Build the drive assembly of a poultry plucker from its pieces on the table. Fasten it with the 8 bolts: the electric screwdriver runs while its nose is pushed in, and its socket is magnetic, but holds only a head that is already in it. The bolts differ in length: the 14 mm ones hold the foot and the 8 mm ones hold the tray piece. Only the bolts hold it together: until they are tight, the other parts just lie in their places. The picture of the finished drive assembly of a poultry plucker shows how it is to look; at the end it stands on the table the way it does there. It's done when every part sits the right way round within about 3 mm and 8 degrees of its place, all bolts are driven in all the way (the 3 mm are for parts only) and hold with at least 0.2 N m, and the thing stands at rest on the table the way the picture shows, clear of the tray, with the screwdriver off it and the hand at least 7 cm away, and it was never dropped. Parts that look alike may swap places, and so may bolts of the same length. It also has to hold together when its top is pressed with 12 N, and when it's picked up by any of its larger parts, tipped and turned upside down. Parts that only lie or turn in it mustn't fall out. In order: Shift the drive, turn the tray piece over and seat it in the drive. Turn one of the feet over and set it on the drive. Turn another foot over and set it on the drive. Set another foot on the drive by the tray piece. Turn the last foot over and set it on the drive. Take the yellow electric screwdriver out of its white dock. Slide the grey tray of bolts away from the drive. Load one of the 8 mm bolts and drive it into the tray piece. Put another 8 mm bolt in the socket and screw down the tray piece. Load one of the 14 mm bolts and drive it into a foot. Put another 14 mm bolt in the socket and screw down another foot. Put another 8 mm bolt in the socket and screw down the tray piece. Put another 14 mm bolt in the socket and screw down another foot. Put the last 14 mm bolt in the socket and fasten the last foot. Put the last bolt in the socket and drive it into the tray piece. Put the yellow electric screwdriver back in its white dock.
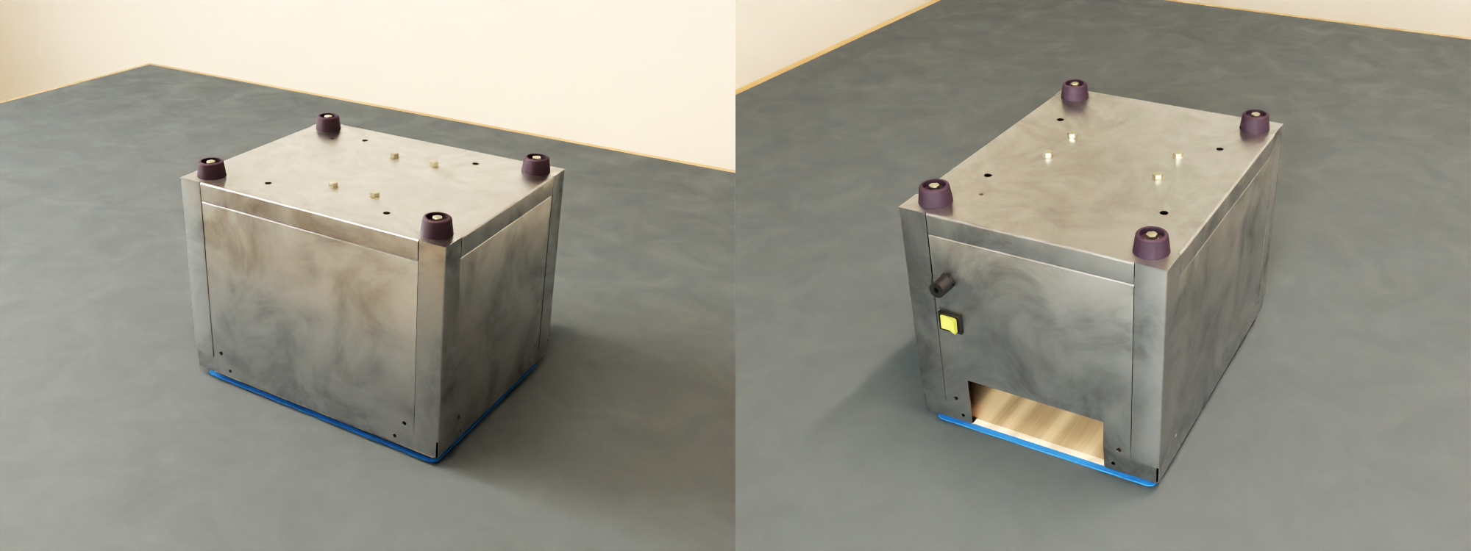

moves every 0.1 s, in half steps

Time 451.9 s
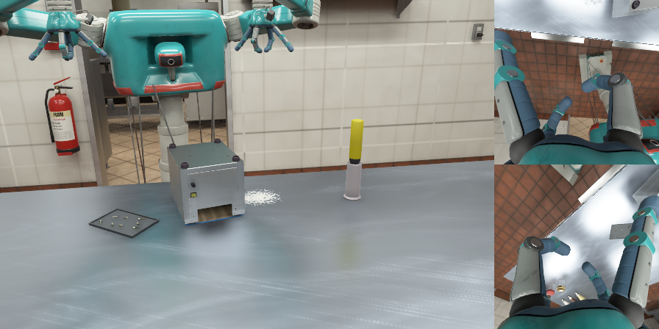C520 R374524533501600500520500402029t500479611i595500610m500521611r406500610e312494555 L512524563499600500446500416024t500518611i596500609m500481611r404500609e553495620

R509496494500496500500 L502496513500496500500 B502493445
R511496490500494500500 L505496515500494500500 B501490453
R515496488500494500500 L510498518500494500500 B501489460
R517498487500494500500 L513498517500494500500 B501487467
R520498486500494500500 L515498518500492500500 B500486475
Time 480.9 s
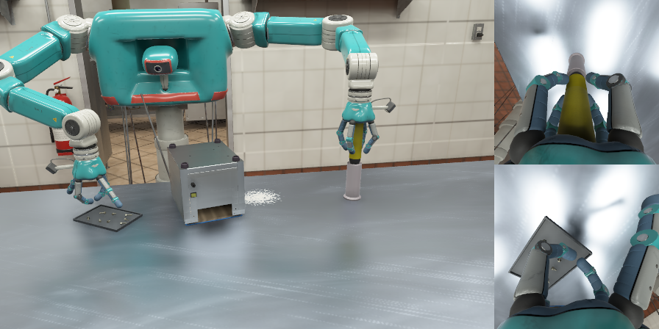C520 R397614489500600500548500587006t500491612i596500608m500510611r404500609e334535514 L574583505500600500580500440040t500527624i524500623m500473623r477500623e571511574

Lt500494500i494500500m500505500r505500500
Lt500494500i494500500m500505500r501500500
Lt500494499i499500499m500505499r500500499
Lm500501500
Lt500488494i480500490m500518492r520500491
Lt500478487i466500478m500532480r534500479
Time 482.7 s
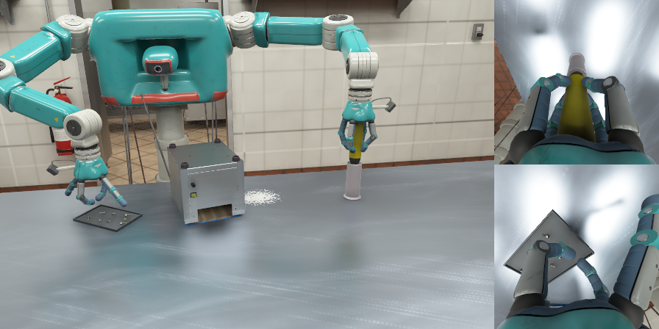C520 R398613488500600500538500592008t500489612i596500608m500510611r404500609e335534514 L574583505500600501580500440025t500518622i519500623m500480623r480500623e571510575

R530490490500424500500 L500444500
R535490489500410500500e540480485 L499426502
R538490488500404500500 L499416502
R538492488500404500500 L497408501
R536496487500408500500 L492408502
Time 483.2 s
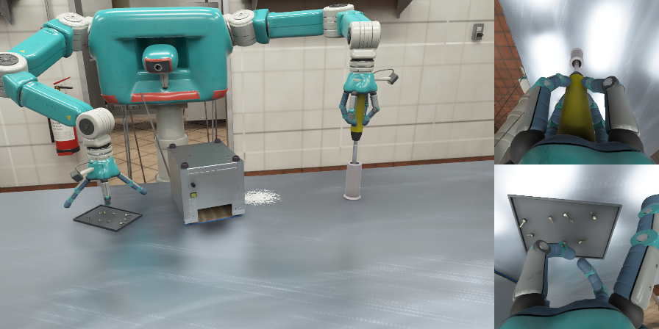C520 R409612485499600500452499588009t500489612i596500608m500510611r404500609e346531510 L574562505500600500580500440025t500518622i519500623m500480623r480500623e572502576

R531504488498424499500 L482410491
R520514494498446499500 L468416480
R511518497500470500500 L452424471
R503514499500488500500 L444430468i461499470r539499471
R499506502 L453446474i461499470r539499471
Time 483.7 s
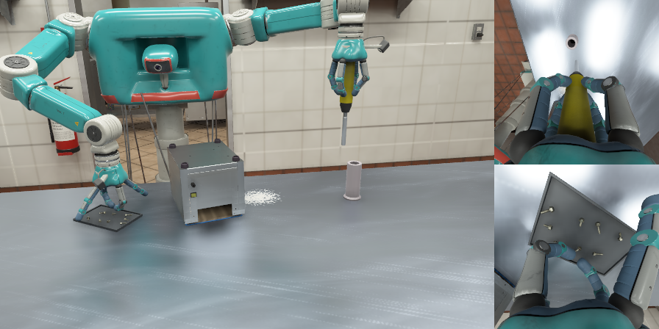C520 R413616483499600500424499565009t500489612i596500608m500510611r404500609e352532509 L563543498500600500580500440025t500518622i519500623m500480623r480500623e569496571

L468462483i461499470r539499471
L484480492i461499470
R501498503 Li461499470
L499496502i461499470
Li461499470r539499471
Li461499470r539499471
Li461499470r539499471
Li461499470r539499471
Li461499470m500538469r539499470
Li461499470r539499470
Li461499470r539499470
Li461499470r539499470
Li461499470r539499470
Li461499470r539499470
Li461499470r539499470
Li461499470r539499470
Li461499470r539499470
Li461499470r539499470
Li461499470r539499470
Li461499470r539499470
Li461499470r539499470
Li461499470r539499470
Li461499470r539499470
Li461499471r539499471
Li461499471r539499471
Li461499471r539499471
Li461499470r539499471
Li461499470r539499470
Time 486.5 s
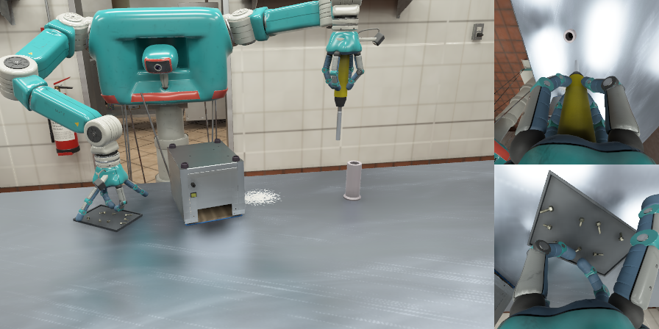C520 R413616483500600500424500566009t500489612i596500608m500510611r404500609e352533509 L560540497500600501580500440025t500518622i519500623m500480623r480500623e568495568

Li461499470m500539469r539499470
Li461499470r539499470
Li461499470r539499471
Li461498470r539498471
Li461498470r539498471
Li461498470r539498471
Li461498470r539498471
Li461498471r539498471
Li461498471r539498471
Li461498470r539498471
Li461498470r539498471
Li461498470r539498471
Li461498470r539498471
Li461498470r539498470
Li461498470r539498470
Li461498471r539498471
Li461498470r539498471
Li461498470m500539468r539498471
Li461498470r539498471
Li461498470r539498471
Li461498470r539498471
Li461498470r539498471
Li461498470r539498471
Li461498470r539498471
Li461498470r539498471
Li461498470r539498471
Li461498470r539498471
Li461498470r539498471
Li461498470r539498471
Li461498470r539498471
Li461498470r539498471
Li461498470r539498471
Li461498471r539498471
R500500500 Li461498471r539498471
R500506500 Li461498470r539498471
R500512500 Li461498470r539498471
R500512500 Li461498470r539498471
R499510502 Li461498470r539498471
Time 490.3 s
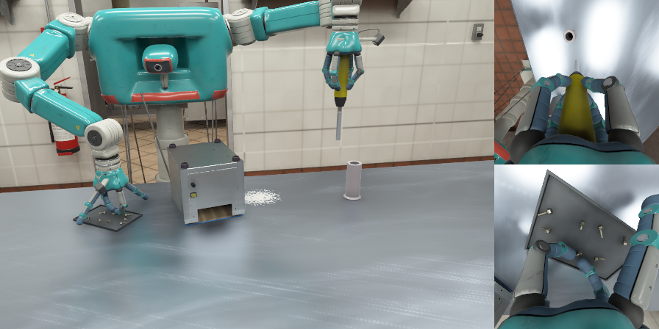C520 R413619483500600500424500566009t500489612i596500608m500510611r404500609e353534510 L560540497500600501580500440025t500518622i519500623m500480623r480500623e568495568

R499506502 Li461498470r539498471
Li461498470r539498471
Li461498471r539498471
R499498502t500504500m500496500 Li461498471r539498471
Rt500505500m500495500 Li461497471r539497471
R499500502t500505500 Li461497470r539497471
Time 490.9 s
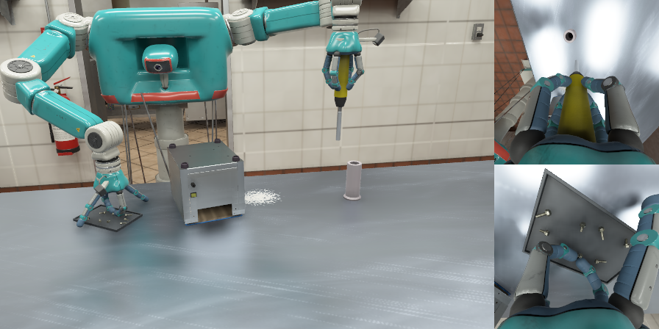C520 R413620482500600500424500566001t500493611i596500608m500507611r404500609e353535510 L560540497500600501580500440025t500518622i519500623m500480623r480500623e568495568

Rt500505500m500495500 Li461497470r539497471
Rt500501499m500498498 Li461497471r539497471
Rt500502498i498500502m500495497r502500501 Li461497471r539497471
R499498502m500495496r503500502 Li461497471r539497471
R499490502t500504498i497500503m500494497r503500503 Li461497470r539497471
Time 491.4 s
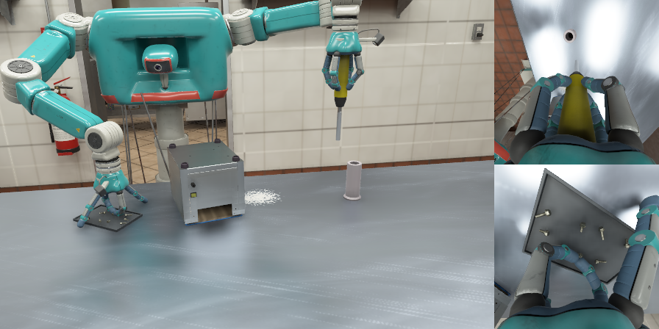C520 R413620483499600500424500566000t500494610i595500610m500506610r408500612e353535510 L560540497500600501580500440025t500518622i519500623m500480623r480500623e568495568

R499480502i496500504r501500501 Li461497470r539497471
R499472502i495500504m500493496 Li461497470r539497471
R499472502t500505496i495500504m500492494r501500501 Li461497470m500539467r539497471
R499482502t500506496m500491494r502500502 Li461497470r539497471
Rt500506495i496500503m500490493r503500502 Li461497470r539497471
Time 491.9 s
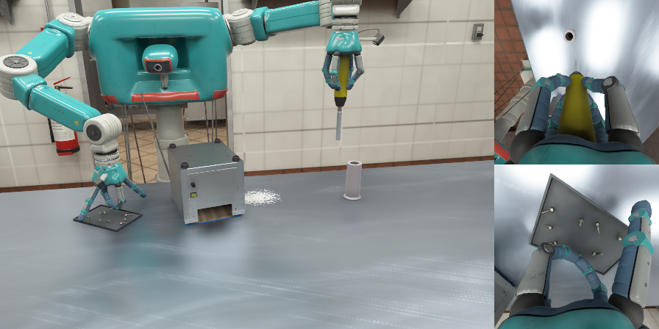C520 R413615483500600500425500566000t500495611i589500614m500506611r409500613e352532509 L560540497500600500580500440025t500518622i519500623m500480623r480500623e568495568

Rt500507495m500490492r503500502 Li461497470r539497471
Rt500507494i497500502m500489491r503500502 Li461497470r539497471
Rt500508493i497500502m500488490r505500503 Li461497470r539497471
Ri497500502m500487489r505500503 Li461497470r539497471
Rt500509493i497500502r506500503 Li461497470r539497471
Ri497500502r506500503 Li461497470r539497471
Rr506500503 Li461497470r539497471
Rr506500503 Lt500474482i461497470r539497471
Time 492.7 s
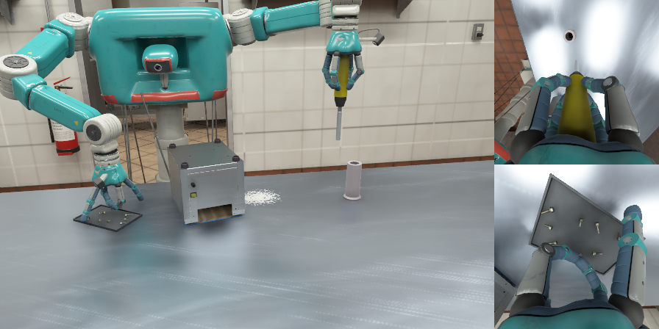C520 R413615483500600500425500566000t500495611i583500619m500506611r420500620e352532509 L560540497500600501580500440025t500518622i519500623m500480623r480500623e568495568

Li461497471r539497471
Li461497471r539497471
Li461497471r539497471
Li461497471r539497471
Li461497471r539497471
Li461497471r539497471
Li461497471r539497471
Li461497471r539497471
Li461497471r539497471
Li461497471r539497471
Li461497471r539497471
Li461497471r539497471
Li461497471r539497471
Li461497471r539497471
Li461497471r539497471
Lt500474483i461497471r539497471
Li461497471m499539466r539497471
Li461497471r539497471
Rt500508493 Li461497470r539497471
Li461497471r539497471
Li461497471r539497471
Li461497471r539497471
Li461497471r539497471
Li461497471r539497471
Li461497471r539497471
Li461497471r539497471
Li461497471r539497471
Li461497471r539497471
Li461497471r539497471
Li461497471r539497471
Li461497471r539497471
Li461497471r539497471
Li461497471r539497471
Li461497471r539497471
Li461497471r539497471
R501496503 Li461497471r539497471
R501490503501506498500 Li461497471r539497471
R501480503501514494500 Li461497471r539497471
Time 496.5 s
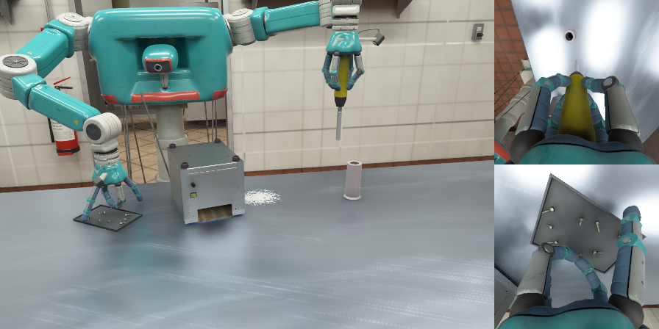C520 R413615483500600500426500567000t500495611i582500619m500506611r424500622e352532509 L560540497500600501580500440025t500518622i519500623m500480623r480500623e568495568

R501474503504536486500 Li461497471r539497471
R502470504508558479500 Li461497471r539497471
R504468505517576473500e453502509 Li461497471m499540466r539497471
R506470506522588469500 Li461497471r539497471
R507470507529592468500 Li461497471r539497471
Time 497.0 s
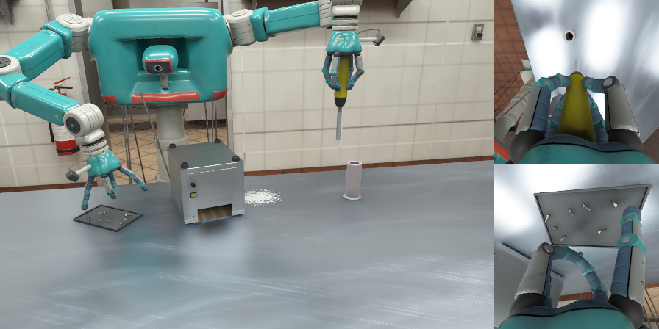C520 R415607484525597505482499598000t500495611i582500619m500505611r424500622e341532511 L560540496500600501580500440025t500518622i519500623m500480623r480500623e568495568

R507470507536592468500 Li461497471r539497471
R506470506542590469500 Li461497471r539497471
R506470506547586470500 Li461497471r539497471
R507470507553582471500e465518526 Li461497471r539497471
R507472507559580473500 Li461497471r539497471
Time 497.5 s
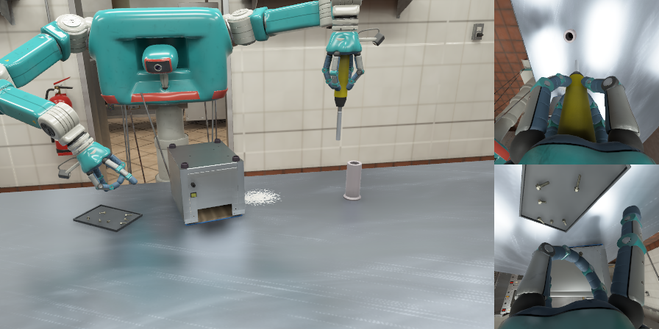C520 R417600485555583510547459578000t500495611i582500619m500505611r424500622e329538518 L560540497500600501580500440025t500518622i519500623m500480623r480500623e568495568

R506472506565574474500 Li461497471r539497471
R507474507571570473500 Li461497471r539497471
R509472505574566475500 Li461497471r539497471
R507474507578560475500e486524522 Li461497471r539497471
R511476509583554476500 Li461497471r539497471
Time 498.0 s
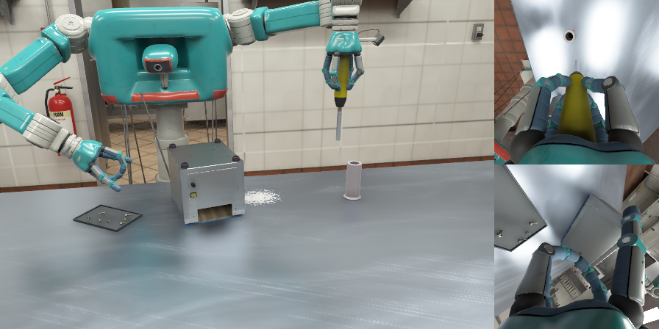C520 R420593486580558514559419496000t500495611i582500619m500505611r424500622e324545525 L560540497500600501580500440025t500518622i519500623m500480623r480500623e568495568

R514480511587550476500 Li461497471r539497471
R520482513589542477500 Li461497471r539497471
R520486513592536476500e513534517 Li461497471r539497471
R520486513591530478500 Li461497471r539497471
R519488511584524481500 Li461497471r539497471
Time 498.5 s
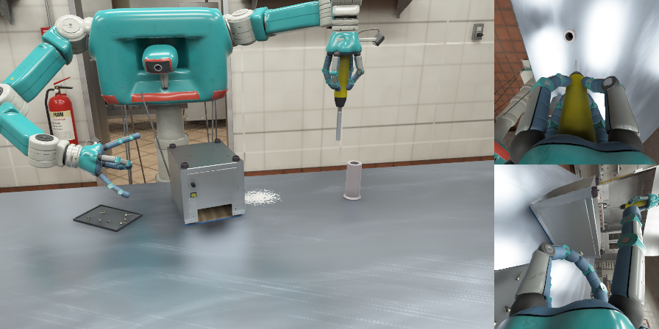C520 R426588489596523515524456414000t500495611i582500619m500505611r424500622e326554531 L560540497500600501580500440025t500518622i519500623m500480623r480500623e568495568

R514490511565516486500e519538523 Li461497471r539497471
R511492509542508488500 Li461497471m499540465r539497471
R506494506520504494500 Li461497471m499540465r539497471
Rm500487488 Li461497471r539497471
R499496502500500500500 Li461497471m499539466r539497471
Li461497471r539497471
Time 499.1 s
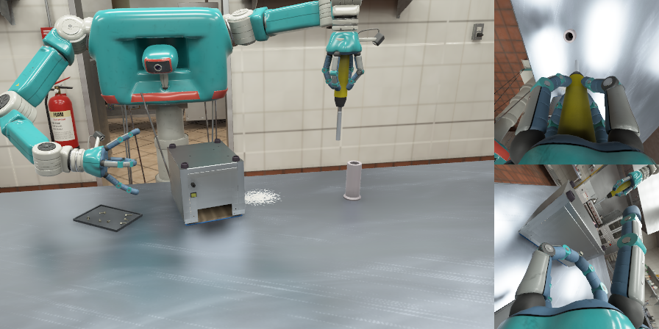C520 R428587490598512514516480403000t500495611i582500619m500506611r424500622e329560534 L560540497500600500580500440025t500518622i519500623m500480623r480500623e568495568

Li461497471m499540465r539497471
Li461497471m499540465r539497471
Li461497471m499540465r539497471
Li462497471r539497471
Li462497471r539497471
Li461497471r539497471
Li461497471r539497471
Li462497471r539497471
Li462497471r539497471
Li462497471r539497471
Li462497471r539497471
Li462497471r539497471
Li462497471r539497471
Li462496471r539497471
Li462496471r539496471
Li462496471r539496471
Li462496471r539496471
Li462496471r539496471
Li462496471r538496471
Li462496471m499540465r538496471
Li462496471m499540465r539496471
Li462496471m499540465r539496471
Li462496471m499540465r539496471
Li462496471m499540465r538496471
Li462496471m499540465r538496471
Li462496471m499540465r538496471
Li462496471m499540465r539496471
Li462496471m499540465r539496471
Li462496471m499540465r538496471
L496492502i462496471m499540465r538496471
Rm500486488 L483492501i462496471m499540465r538496471
L465488500i462496471m499540465r538496471
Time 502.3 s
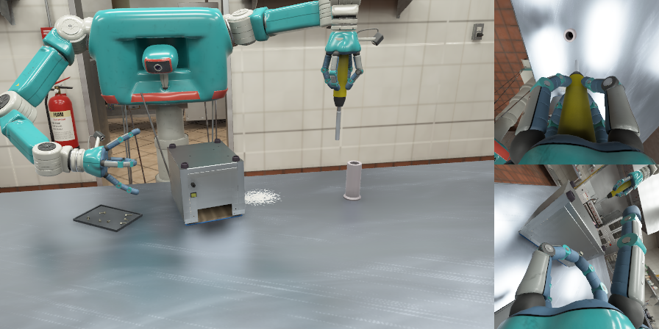C520 R428587490598512514516480403000t500495611i582500619m500505611r424500622e329560534 L559540497500600500580500440025t500518622i519500623m500480623r480500623e567495567

L438484497i462496471m499540465r538496471
L415480497i462496471m499540465r538496471
L405476498i462496471m499540465r538496471
L402472499i462496471m499540465r538496471
L401472498i462496471m499540465r538496471
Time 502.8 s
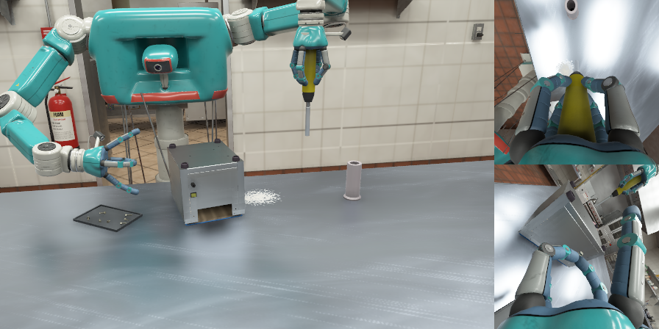C520 R428587490598512514516480403000t500495611i582500619m500505611r424500622e329560534 L537536496500600500580500440025t500518622i519500623m500480623r480500623e564494561

L401472498i462496471m499540465r538496471
L400472495i462496471m499540465r538496471
L399472497i462496471m499540465r538496471
L402474496i462496471m499540465r538496471
L403476494i462496471m499540465r538496471
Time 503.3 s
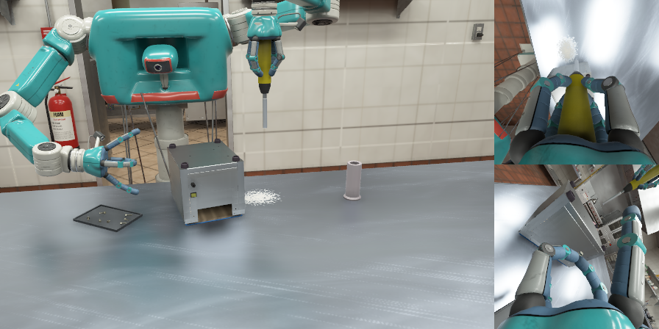C520 R428587490598512514516480403000t500495611i582500619m500505611r424500622e329560534 L510530495500600501580500440025t500518622i519500623m500480623r480500623e554492549

L400474495i462496471m499540465r538496471
L398472498i462496471m499540465r538496471e443470458
Rt500508494 L398472498i462496471m499540465r538496471e439462462
L400474499i462496471m499540465r538496471
L402478496i462496471r538496471
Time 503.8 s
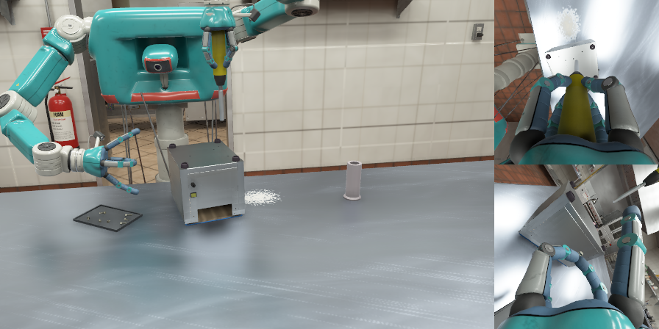C520 R428587490598512514516480403000t500495611i582500619m500505611r424500622e329560534 L482524494500600501580500440025t500518622i519500623m500480623r480500623e537485538

L402476492i462496471r538496471
L402476492i462496471r538496471
L404474493i462496471r538496471
L407474495i462496471m499540464r538496471
L416478496i462496471m499540464r538496471
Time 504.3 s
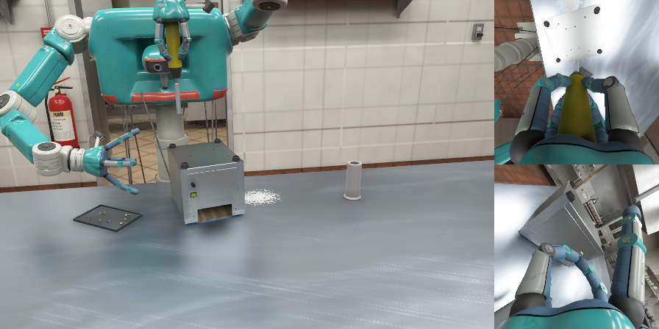C520 R428587490598512514516480403000t500495611i582500619m500505611r424500622e329559534 L456519491500600501580500440025t500518622i519500623m500480623r480500623e515481530

L434482497i462496471m499540465r538496471
L456486499i462496472m499539466r538496472
L481490500i462496471r538496471
L496494502i462496471m499540465r538496471
Li462496472m499540465r538496472
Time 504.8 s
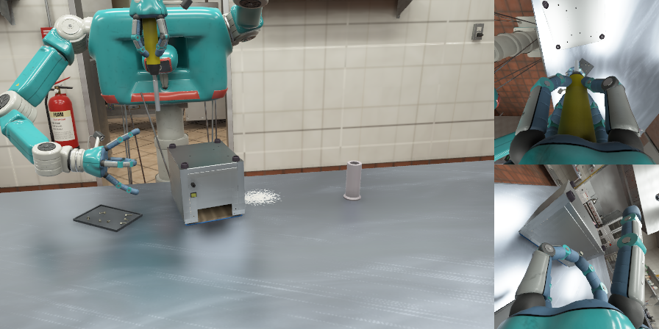C520 R428587490598512514516480403000t500495611i582500619m500505611r424500622e329560534 L446517490500600501580500440025t500518622i519500623m500480622r480500623e505479529

L501494503i462496471m499540465r538496471
Li462496471m499539465r538496471
Li462496471m499539465r538496471
Li462496471m499539465r538496471
Li462496472m499539466r538496472
Li462496472m499539466r538496472
Lt500475484i462496472m499539466r538496472
Li462496471m499539465r538496471
Li462496471m499539465r538496471
Li462496471m499539465r538496471
Li462496472m499539466r538496472
Li462496472m499539466r538496472
Li462496471m499539465r538496471
Li462496471m499539465r538496471
Li462496471m499539465r538496471
Li462496472m499539466r538496472
Li462496472m499539466r538496472
Li462496471m499539465r538496471
Li462496471m499539465r538496471
Li462496471m499539465r538496471
Li462496472m499539466r538496472
Li462496472m499539466r538496472
Li462496471m499539465r538496471
Li462496471m499539465r539496471
Li462496471m499539465r538496471
Li462496472m499539466r538496472
Li462496472m499539466r538496472
Li462496471m499539465r539496471
Li462496471m499539465r539496471
Li462496471m499539465r538496471
Li462496472m499539466r538496472
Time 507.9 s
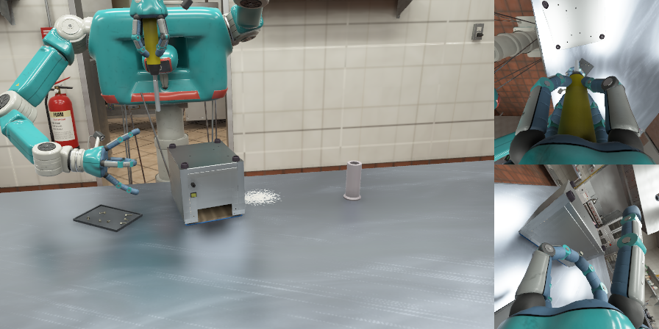C520 R428587490598512514516480403000t500495611i582500619m500505611r424500622e329560534 L446517490500600501580500440025t500518622i519500623m500480622r480500623e505479529

Li462496472m499539466r538496472
Li462496472m499539466r538496472
Li462496471m499539465r539496471
Li462496471m499539465r539496471
Li462496471m499539465r538496471
Li462496472m499539466r538496472
Li462496472m499539466r538496472
Li462496472m499539466r538496472
Li462496471m499539465r539496471
Li462496471m499539465r539496471
Li462496472m499539466r538496472
Li462496472m499539466r538496472
Li462496472m499539466r538496472
Li462496471m499539465r539496471
Li462496471m499539465r539496471
Li462496472m499539466r539496472
Li462496472m499539466r538496472
Rm500486487 Li462496471m499539465r539496471
Li462496471m499539465r539496471
Li462496471m499539465r539496471
Li462496471m499539465r539496471
Li462496471m499539465r539496471
Li462496471m499539465r539496471
Li462496471m499539465r539496471
Li462496472m499539466r539496471
Li462496472m499539466r539496471
Li462496471m499539465r539496471
Li462496471m499539465r539496471
Li462496472m499539466r539496471
Li462496472m499539466r539496471
Li462496472m499539466r539496471
Li462496471m499539465r539496471
Li462496471m499539465r539496471
Li462496472m499539466r539496471
Li462496472m499539466r539496471
L493502503500498500500i462496472m499539466r539496471
L485514502500492500500i462496472m499539466r539496471
L474536500500484500500i462496472m499539465r539496471
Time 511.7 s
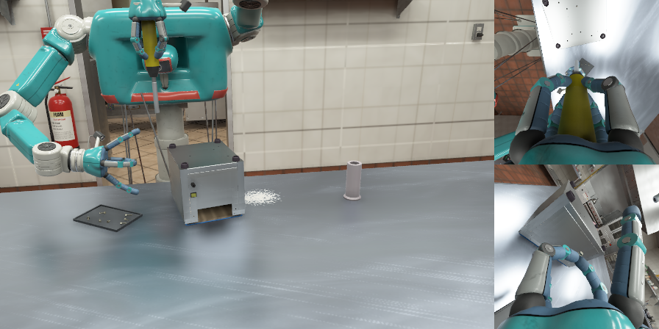C520 R428587490598512514516480403000t500495611i582500619m500505611r424500622e329560534 L445519490500600501582501442025t500518622i519500623m500480622r480500623e504480528

L464556501500478500500i462496472m499539465r539496471
L455570501500474500500i462496472m499539466r539496471
L451574500498472499500i462496472m499539466r539496471
L455570501498472499500i462496472m499539466r539496471
L461562502499476502500i462496472m499539465r539496471
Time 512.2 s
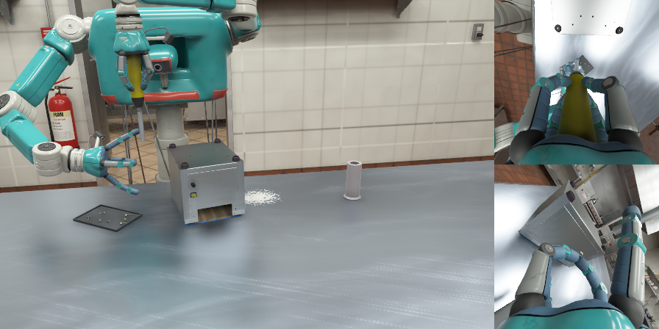C520 R428587490598512514516480403000t500495611i582500619m500505611r424500622e329560534 L434537490500600501592500461025t500518622i519500623m500480622r480500623e495489526

L472544504499484502500i462496472m499539465r539496471
L478528505500492500500i462496472m499539466r539496471
L485512505500496500500i462496472m499539466r539496471
L492504505i462496472m499539466r539496471
L498500503i462496472m499539466r539496471
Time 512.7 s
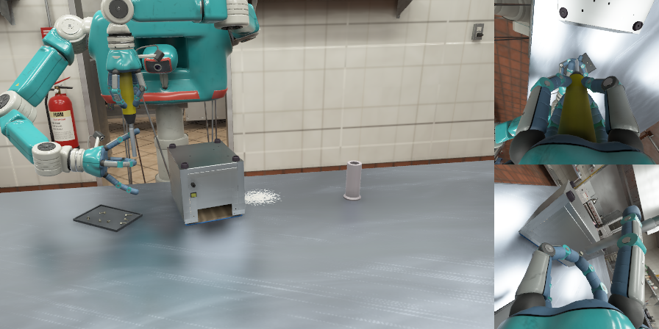C520 R428587490598512514516480403000t500495611i582500619m500505611r424500622e329559534 L428547491500600501596500471025t500518622i519500623m500480622r480500623e491494526

Li462496472m499539466r539496471
Li462496472m499539466r539496471
Li462496472m499539466r539496471
Li462496472m499539466r539496471
Li462496472m499539466r539496471
Li462496472m499539466r539496471
Li462496472m499539466r539496471
Li462496472m499539466r539496471
Li462496472m499539466r539496471
Li462496472m499539466r539496471
Li462496472m499539466r539496471
Li462496472m499539466r539496471
Li462496472m499539466r539496471
Li462496472m499539466r539496471
Li462496472m499539466r539496471
Li462496472m499539466r539496471
Li462496472m499539466r539496471
Li462496472m499539466r539496471
Li462496472m499539466r539496471
Li462496472m499539466r539496471
Li462496472m499539466r539496471
Li462496472m499539466r539496471
Li462496472m499539466r539496471
Li462496472m499539466r539496471
Li462496472m499539466r539496471
Li462496472m499539466r539496471
Li462496472m499539466r539496471
Li462496472m499539466r539496471
Li462496472m499539466r539496471
Li462496472m499539466r539496471
Rt500507494 Li462496472m499539466r539496471
Li462496472m499539466r539496471
Li462496472m499539466r539496471
Li462496472m499539466r539496471
Li462496472m499539466r539496471
Li462496472m499539466r539496471
Li462496472m499539466r539496471
Li462496472m499539466r539496471
Li462496472m499539466r539496471
Li462496472m499539466r539496471
Li462496472m499539466r539496471
Li462496472m499539466r539496471
Li462496472m499539466r539496471
Li462496472m499539466r539496471
Li462496472m499539466r539496471
Li462496472m499539466r539496471
Li462496472m499539466r539496471
Li462496472m499539466r539496471
L499496502i462496472m499539466r539496471
L502502501i462496472m499539465r539496470
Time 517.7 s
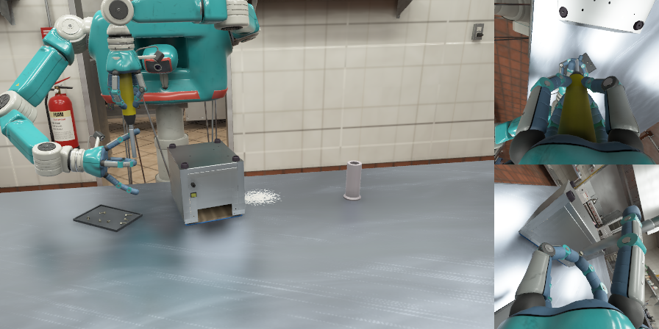C520 R428587490598512514516480403000t500495611i582500619m500505611r424500622e329560534 L428548491500600501596500471025t500518622i519500623m500480622r480500623e491494526

L503506502i462496472m499539465r539496470
L503504502i462496472m499539466r539496471
L502500501i462496472m499539466r539496470
L499500502i462496472m499539466r539496470
L499500502i462496472m499539466r539496470
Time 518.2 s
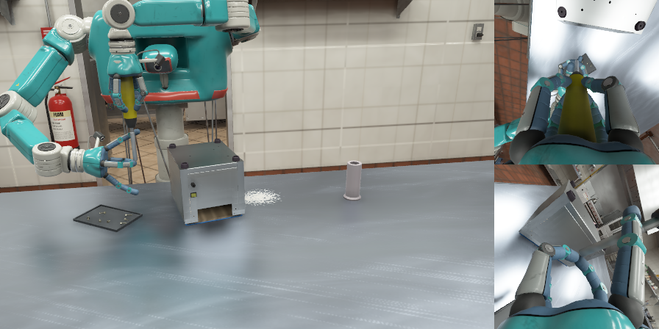C520 R428587490598512514516480403000t500495611i582500619m500505611r424500622e329560534 L428549490500600501596501471025t500518622i519500623m500480622r481500623e491495525

Li462496472m499539466r539496470
Li462496472m499539466r539496470
Li462496472m499539466r539496470
Li462496472m499539466r539496470
Li462496472m499539466r539496470
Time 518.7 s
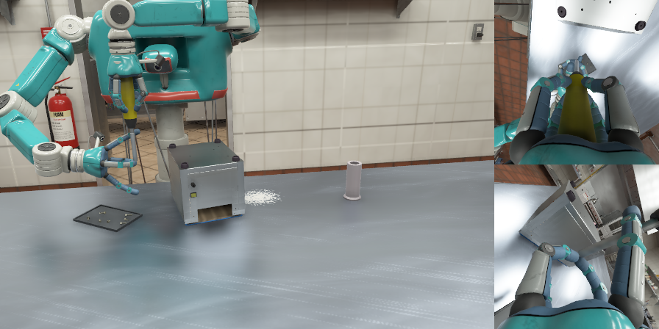C520 R428587490598512514516480403000t500495611i582500619m500505611r424500622e329560534 L428550490500600501596501471025t500518622i519500623m500480622r481500623e491495525

Li462496472m499539466r539496470
Li462496472m499539466r539496470
Li462496472m499539466r539496470
Li462496472m499539466r539496470
Li462496472m499539466r539496470
Li462496472m499539466r539496470
Li462496472m499539466r539496470
Li462496472m499539466r539496470
Li462496472m499539466r539496470
Li462496472m499539466r539496470
Li462496472m499539466r539496470
Li462496472m499539466r539496470
Li462496472m499539466r539496470
Li462496472m499539466r539496470
Li462496472m499539466r539496470
Li462496472m499539466r539496470
Li462496472m499539466r539496470
Li462496472m499539466r539496470
Li462496472m499539466r539496470
Li462496472m499539466r539496470
Li462496472m499539466r539496470
Li462496472m499539466r539496470
Li462496472m499539466r539496470
Li462496472m499539466r539496470
Li462496472m499539466r539496470
Li462496472m499539466r539496470
Li462496472m499539466r539496470
Li462496472m499539466r539496470
Li462496472m499539466r539496470
Li462496472m499539466r539496470
Li462496472m499539466r539496470
Li462496472m499539466r539496470
Li462496472m499539466r539496470
Li462496472m499539466r539496470
Li462496472m499539466r539496470
Li462496472m499539466r539496470
Li462496472m499539466r539496470
Li462496472m499539466r539496470
Li462496472m499539466r539496470
Li462496472m499539466r539496470
Li462496472m499539466r539496470
Li463496472m499539466r539496470
Li463496472m499539466r539496470
Li463496472m499539466r539496470
Li462496472m499539466r539496470
Li463496472m499539466r539496470
Li463496472m499539466r539496470
Li463496472m499539466r539496470
Li463496472m499539466r539496470
Li463496472m498539466r539496470
Li463496472m498539466r539496470
Li463496472m498539466r539496470
Li463496472m498539466r539496470
Li463496472m498539466r539496470
Li463496472m498539466r539496470
Li463496472m498539466r539496470
Li463496473m498539466r539496470
Li463495473m498539466r539496470
Li463495472m498539466r539496470
Li463495472m498539466r539496470
Li463495472m498539466r539496470
Li463495473m498539466r539496470
Li463495473m498539466r539496470
Li463495473m498539466r539496470
Li463495472m498539466r539496470
Li463495472m498539466r539496470
Li463495473m498539466r539496470
Li463495473m498539466r539496470
Li463495473m498539466r539496470
Li463495473m498539466r539496470
Li463495473m498539466r539496470
Li463495473m498539466r539496470
Li463495473m498539466r539496470
Li463495473m498539466r539496470
Li463495473m498539466r539496470
Li463495473m498539466r539496470
Li463495473m498539466r539496470
Li463495473m498539466r539496470
Li463495473m498539466r539496470
Li463495473m498539466r539496470
Li463495473m498539466r539496470
Li463495473m498539466r539496470
Rm500485486 Li463495473m498539466r539496470
Li463495473m498539466r539496470
Li463495473m498539466r539496470
Li463495473m498539466r539496470
Rt500507495 Li463495473m498539466r539496470
Li463495473m498539466r539496470
Li463495473m498539466r539496470
Li463495473m498539466r539496470
Li463495473m498539466r539496470
Li463495473m498539466r539496470
Rt500505496m500489491 Li463495473m498539466r539496470
Rt500502499m500497498 Li463495473m498539466r539496470
Rt500499500m500501500 Li463495473m498539466r539496470
Rt500497500m500503500 Li463495473m498539466r539496470
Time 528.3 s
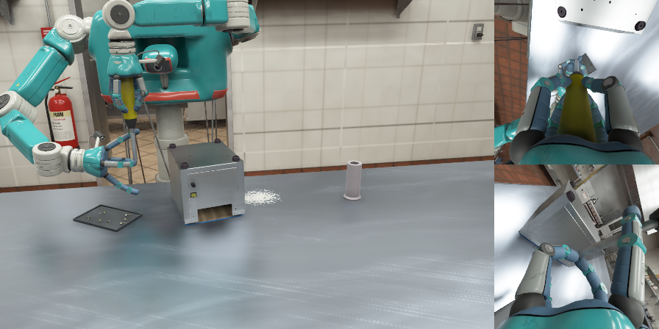C520 R428587490598512514516480403000t500494612i582500619m500506612r424500622e329560534 L428550490500600501596500471025t500518622i519500623m500480622r481500623e491495525

Rt500496500m500504500 Li463495473m498539466r539496470
Li463495473m498539466r539496470
Ri502500499r497500499 Li463495473m498539466r539496470
Li463495473m498539466r539496470
Ri503500498m500501500r496500498 Li463495473m498539466r539496470
R491496499i505500497r490500494 L502492504i463495473m498539466r539496470
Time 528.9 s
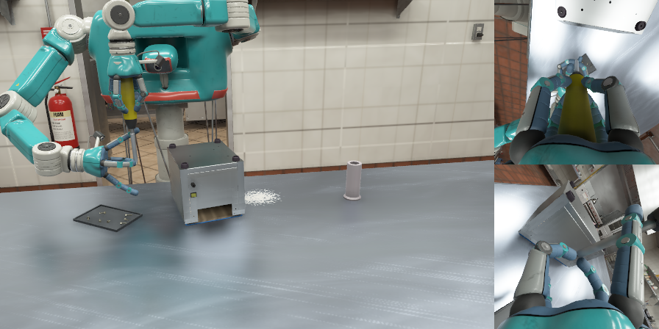C520 R428587490598512514516480403006t500491612i584500618m500509612r421500621e329560534 L428550490500600501596500471025t500518622i519500623m500480622r481500623e491495525

R482496498497500501500t500499500m500501500r489500493 L507488504i463495473m498539466r539496470
R475496494485498505500i509500493r489500493 L516476505i463495473m498539466r539496470
R474496489470494510500r490500493 L528464508i463495473m498539466r539496470
R481500481446488519500t500499499i508500494r492500494 L547456515i463495473m498539466r539496470
R493506477424480529500 L566454519i463495473m498539466r539496470
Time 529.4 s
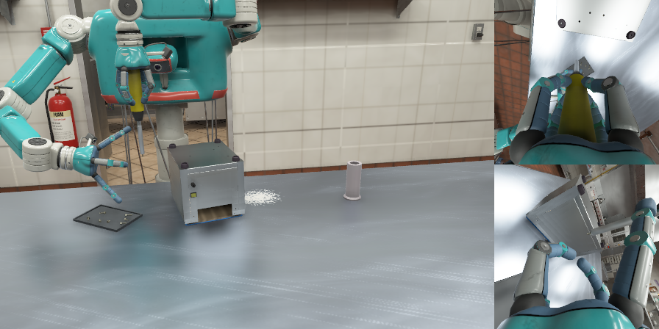C520 R422588487596523514523460411008t500490612i593500611m500510612r406500611e326556533 L435544492500600501596500471025t500518622i519500623m500480622r481500623e499492525

R501512475412472533500e500452458 L581462521i463495473m498539466r539496470
R506514475408464535500 L587474523i463495473m498539466r539496470
R506518478410456539500i502500498 L587488523i463495473m498539466r539496470
R504520482415448539500 L576496521i463495473m498539466r539496470
R504524486421440541500 L553508516i463495473m498539466r539496470
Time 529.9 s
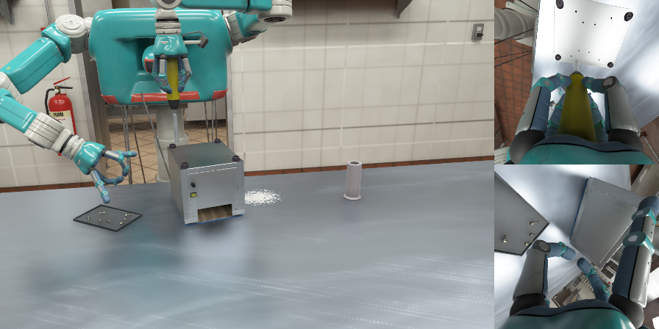C520 R423594480576564510565426481008t500489611i594500610m500510612r404500609e329544521 L457540497500600500596501471025t500518622i519500623m500480622r481500623e521489530

R506530490427434542500e542456458 L530514509i463495473m498539466r539496470
R506532487433428544500 L511514505i463495473m498539466r539496470
R506532487440424545500 L502510504i463495473m498539466r539496470
R505528489447420548500 Li463495473m498539466r539496470
R504530490456416548500 Li463495473m498539466r539496470
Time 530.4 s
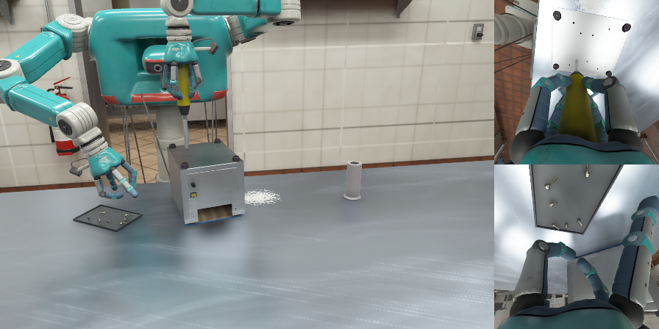C520 R424604476538593502569470566008t500489611i594500610m500510612r404500609e343534511 L461544498500600501596500471025t500518622i519500623m500480622r481500623e525492531

R505532489465414549500 Li463495473m498539466r539496470
R504534490474416547500e591482485 Li463495473m498539466r539496470
R502532492483432539500 Li463495473m498539466r539496470
R501532494489452529500 Li463495473m498539466r539496470
R501526498495476516500 L499496502i463495473m498539466r539496470
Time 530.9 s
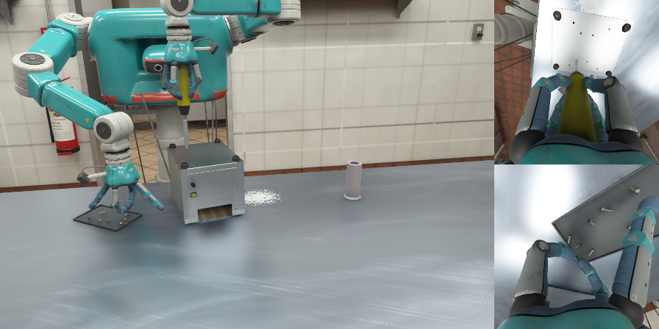C520 R424614473501600495514505599008t500489611i594500610m500510612r404500609e364531508 L461544498500600501596500471025t500518622i519500623m500480622r481500623e525492531

R500518500497490505500 Li463495473m498539466r539496470
R499508502 Li463495473m498539466r539496470
Li463495473m498539466r539496470
Li463495473m498539466r539496470
Li463495473m498539466r539496470
